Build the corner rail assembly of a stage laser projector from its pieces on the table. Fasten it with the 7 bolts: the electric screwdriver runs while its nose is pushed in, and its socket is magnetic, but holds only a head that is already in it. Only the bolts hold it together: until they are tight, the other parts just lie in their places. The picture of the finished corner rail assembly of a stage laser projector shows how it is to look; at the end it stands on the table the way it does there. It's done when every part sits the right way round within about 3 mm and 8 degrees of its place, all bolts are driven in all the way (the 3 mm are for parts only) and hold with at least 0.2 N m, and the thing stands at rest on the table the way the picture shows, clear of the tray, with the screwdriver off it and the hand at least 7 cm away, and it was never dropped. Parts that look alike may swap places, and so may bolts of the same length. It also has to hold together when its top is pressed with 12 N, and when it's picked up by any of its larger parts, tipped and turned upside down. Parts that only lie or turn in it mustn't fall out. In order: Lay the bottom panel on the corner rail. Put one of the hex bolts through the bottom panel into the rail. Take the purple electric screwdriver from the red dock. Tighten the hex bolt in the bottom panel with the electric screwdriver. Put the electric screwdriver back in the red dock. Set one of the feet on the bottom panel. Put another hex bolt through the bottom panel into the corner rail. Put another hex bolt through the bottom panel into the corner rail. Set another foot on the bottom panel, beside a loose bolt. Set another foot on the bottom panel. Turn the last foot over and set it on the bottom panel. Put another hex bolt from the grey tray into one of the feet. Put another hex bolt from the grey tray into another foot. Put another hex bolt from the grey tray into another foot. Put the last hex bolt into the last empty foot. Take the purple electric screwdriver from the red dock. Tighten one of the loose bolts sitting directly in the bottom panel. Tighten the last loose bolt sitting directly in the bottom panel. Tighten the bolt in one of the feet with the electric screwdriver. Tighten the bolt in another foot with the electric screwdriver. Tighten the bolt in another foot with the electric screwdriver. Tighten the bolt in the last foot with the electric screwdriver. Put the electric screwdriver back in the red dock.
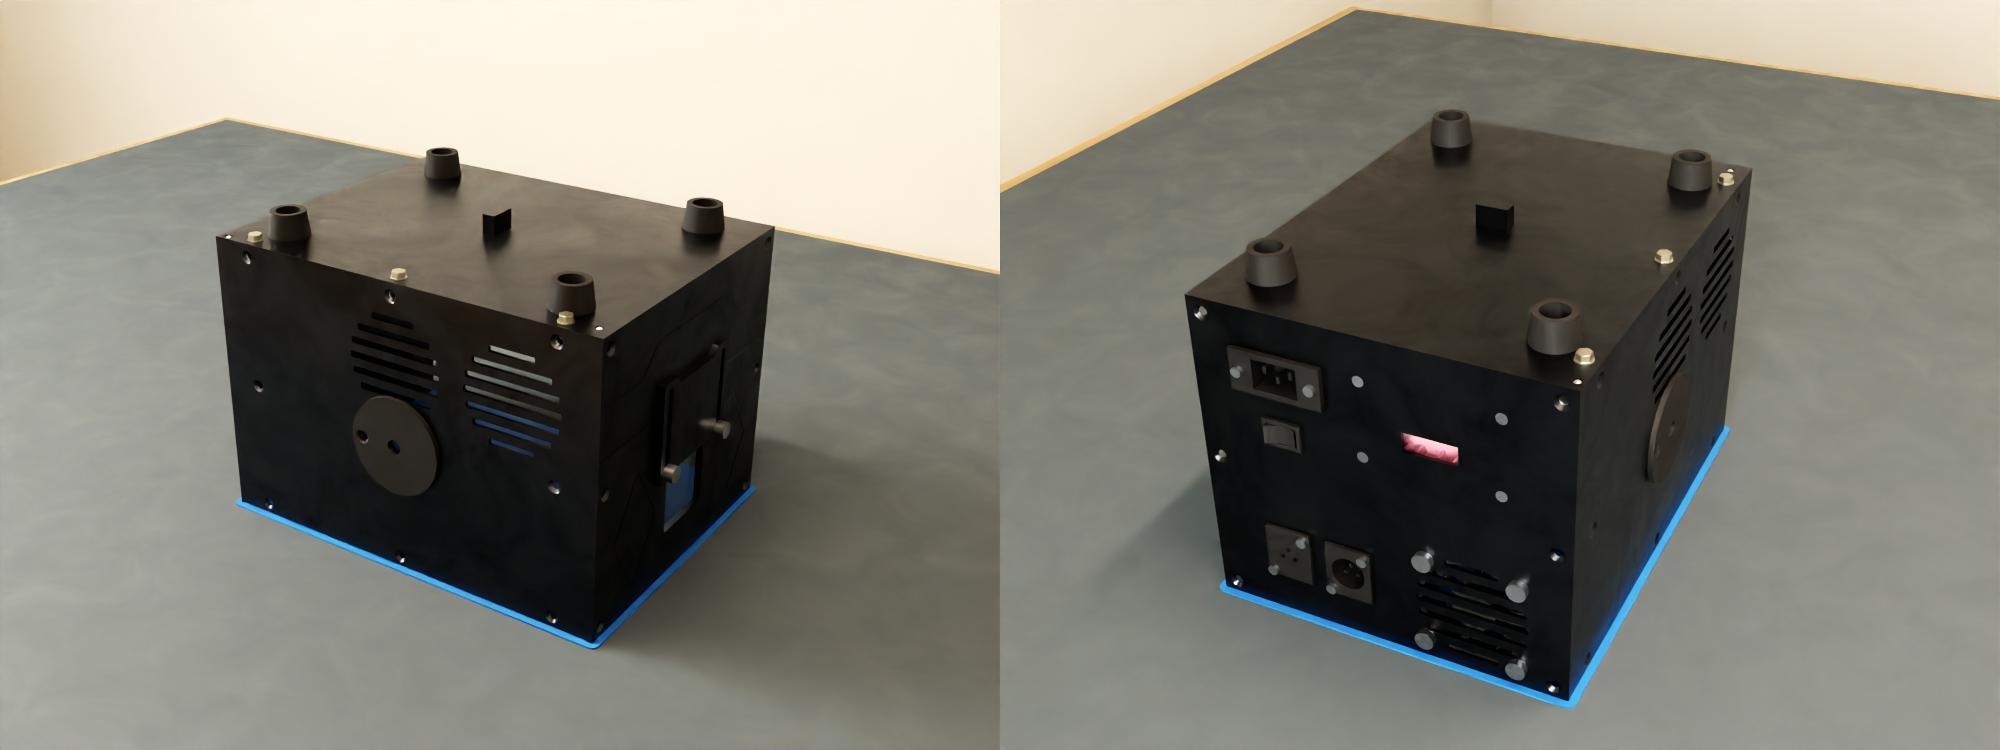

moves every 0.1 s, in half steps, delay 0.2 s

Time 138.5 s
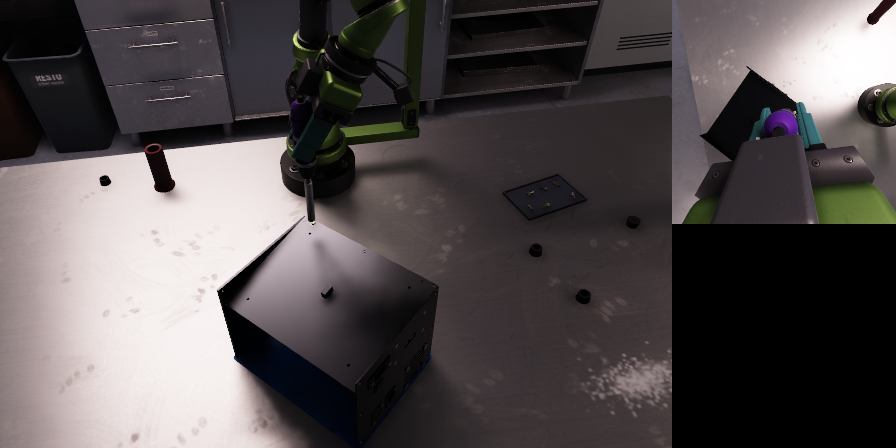C543 R481616418451587495488499599035e488573496

R503510519
R502512517
R501514511
R501512506
R501510502
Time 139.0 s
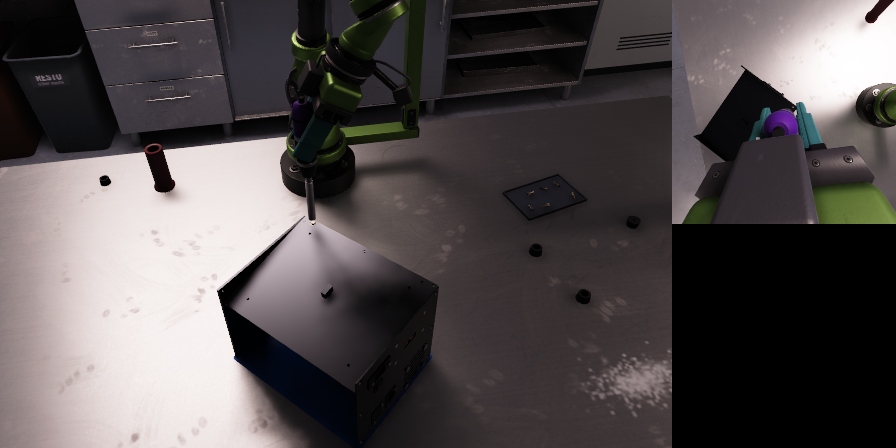C543 R481619421451587494488499599035e486572499

R502508499
R500506500
R500504500
R500506500
R500508500
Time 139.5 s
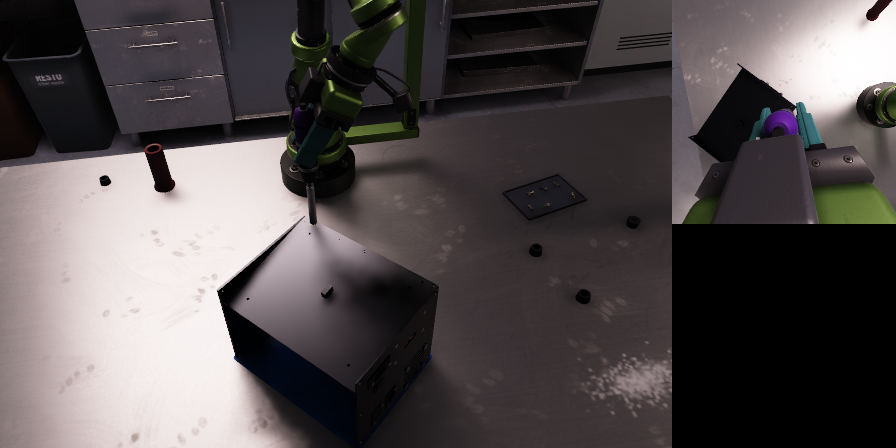C543 R481622422451587495488499599035e486572500

R498508501
R498508501
R500510500
hold
R500506500
